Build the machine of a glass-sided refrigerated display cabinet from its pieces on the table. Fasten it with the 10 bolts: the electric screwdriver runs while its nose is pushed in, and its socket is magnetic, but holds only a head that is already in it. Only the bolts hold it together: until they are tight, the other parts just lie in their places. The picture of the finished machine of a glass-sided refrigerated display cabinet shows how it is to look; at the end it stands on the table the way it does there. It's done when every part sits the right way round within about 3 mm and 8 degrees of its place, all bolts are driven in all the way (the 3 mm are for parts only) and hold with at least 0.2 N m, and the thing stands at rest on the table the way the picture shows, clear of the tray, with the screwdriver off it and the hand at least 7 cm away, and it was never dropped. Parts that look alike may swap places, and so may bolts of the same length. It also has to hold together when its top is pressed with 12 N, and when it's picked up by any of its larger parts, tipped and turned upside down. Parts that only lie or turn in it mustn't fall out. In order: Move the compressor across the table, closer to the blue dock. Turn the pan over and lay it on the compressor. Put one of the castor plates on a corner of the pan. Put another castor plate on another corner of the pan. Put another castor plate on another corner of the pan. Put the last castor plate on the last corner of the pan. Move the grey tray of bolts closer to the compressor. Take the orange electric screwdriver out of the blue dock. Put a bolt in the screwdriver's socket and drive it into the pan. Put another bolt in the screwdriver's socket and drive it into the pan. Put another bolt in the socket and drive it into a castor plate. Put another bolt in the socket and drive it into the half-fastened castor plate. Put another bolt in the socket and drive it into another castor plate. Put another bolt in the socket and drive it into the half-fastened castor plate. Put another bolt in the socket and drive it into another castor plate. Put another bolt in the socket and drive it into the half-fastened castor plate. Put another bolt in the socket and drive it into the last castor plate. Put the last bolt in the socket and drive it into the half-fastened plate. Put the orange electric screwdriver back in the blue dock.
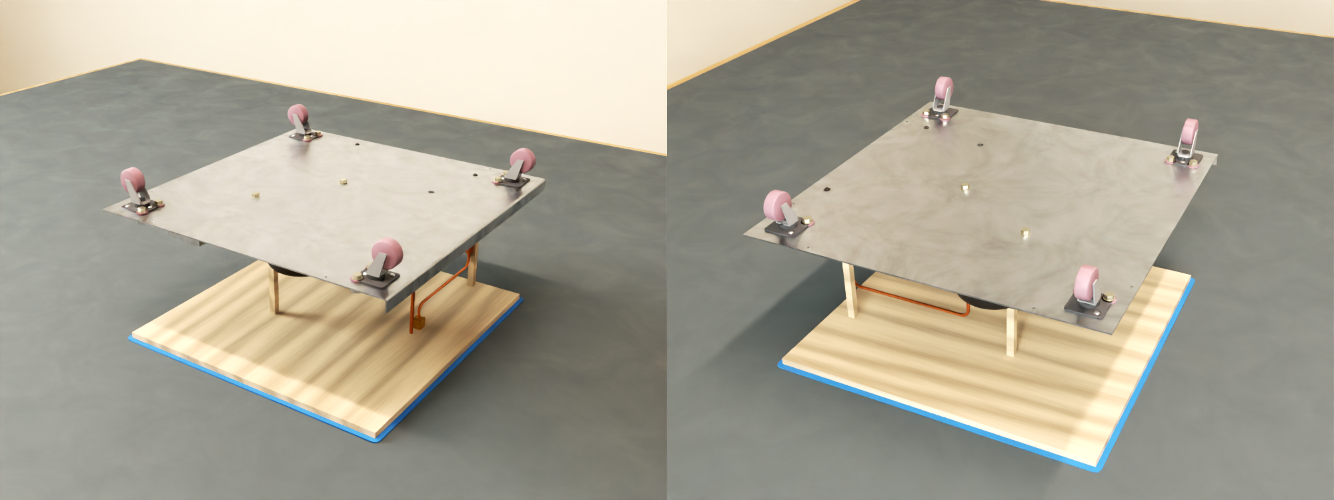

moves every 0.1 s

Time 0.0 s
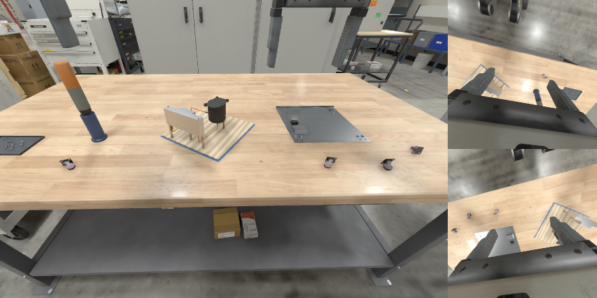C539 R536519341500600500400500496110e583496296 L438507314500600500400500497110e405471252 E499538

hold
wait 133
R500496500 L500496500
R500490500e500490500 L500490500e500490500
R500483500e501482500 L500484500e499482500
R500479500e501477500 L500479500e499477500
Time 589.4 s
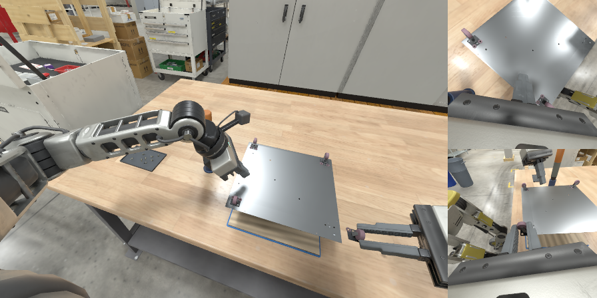C543 R560590285416543532527483595018e610576196 L513596327556582511519500402000e411563310 E519543

L501510500
L501507500
hold
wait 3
L499500500
L499503500
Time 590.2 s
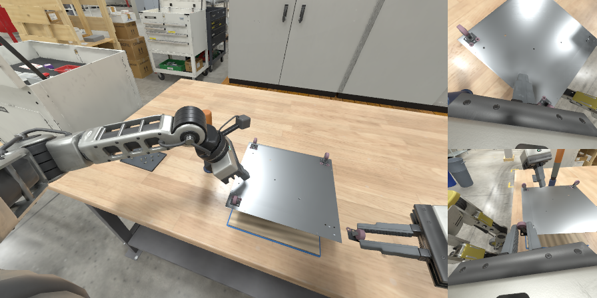C543 R560589285416543532527483595018e610576196 L513598327556582511519500402000e411564309 E519543

L499505500
L499506500
L499506500
L500506500
hold
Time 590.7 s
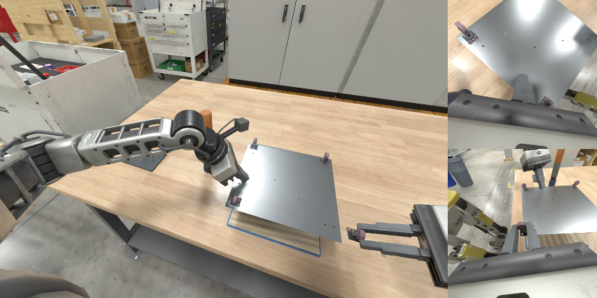C543 R560589285416543532527483595018e610576196 L513600327557581511518500402000e411564309 E519543

hold
hold
L500505500
hold
hold
hold
L500504500
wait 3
Le504512495
hold
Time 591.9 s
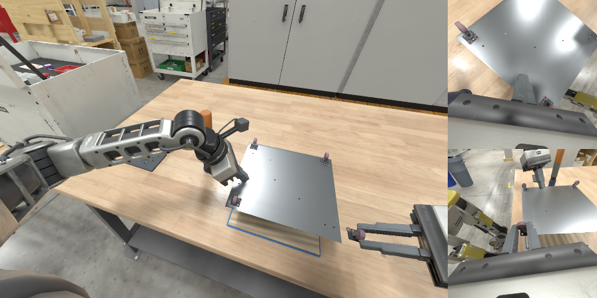C543 R560589285416543532527483595018e610576196 L513600327557581511519500402000e411566308 E519543

L500504500500499501500
hold
R500502500
R500506500 L500505500
R500511501
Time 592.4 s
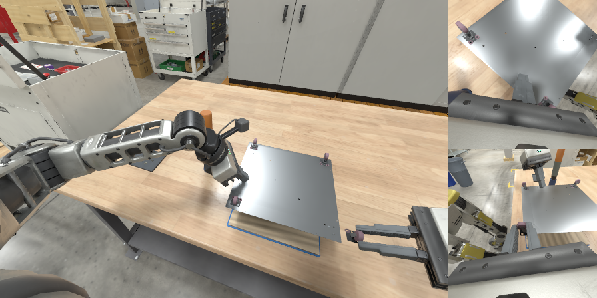C543 R560591285416543532527483595018e610576196 L513600327557582512519501402000e412568308 E519543

R500513501
R500512500
R500507500
hold
R500500501
hold
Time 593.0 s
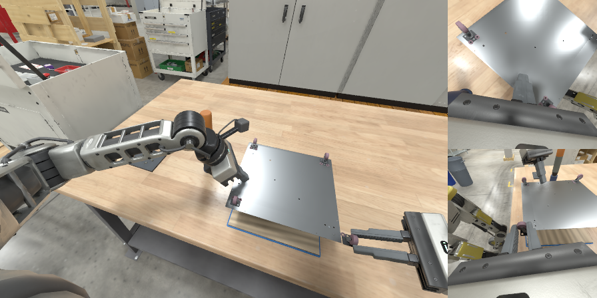C543 R560595285416543532527483595018e609578196 L513600327557582512519501402000e412568308 E519543

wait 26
R500500501
R498501503
R497501505
R497501505
R497501505
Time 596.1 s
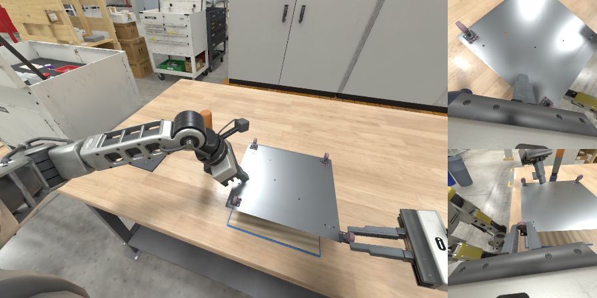C543 R559596286416543531527483595018e608579197 L513600327557582512519501402000e412568308 E519543

R496501505
R496501505499501499500
R497500505
R497500504
R497501505
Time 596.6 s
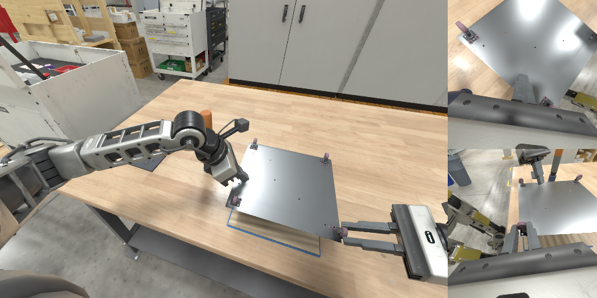C543 R557596289416544532527484595018e608580200 L513600327557582512519501402000e412568308 E519543

R497501505
R497501504
R497502503
R497503503
R498503502
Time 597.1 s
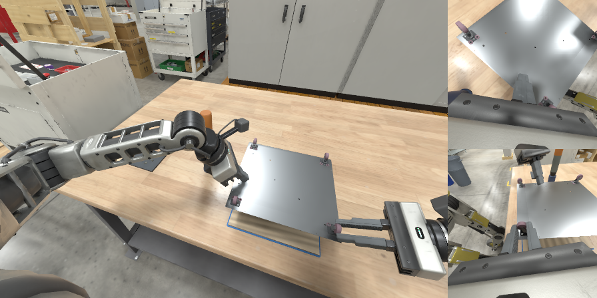C543 R555597291416544532527484595018e608581202 L513600327557582512519501402000e412568308 E519543

R499503501
hold
R499502501
R499502501
R499502501
